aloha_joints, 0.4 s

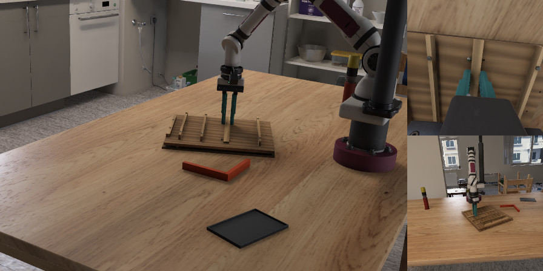R joints 0 46 97 -12 44 53, 431 3 31, 0 0 -100, -90 -44 0, 15. Camera -309 1556 567, 44 -84 -32, -87 -49 6
[-0.008, 0.798, 1.687, -0.201, 0.761, 0.930, 0.18]

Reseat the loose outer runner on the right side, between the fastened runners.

[0.013, 0.757, 1.715, -0.140, 0.745, 0.853, 0.00]
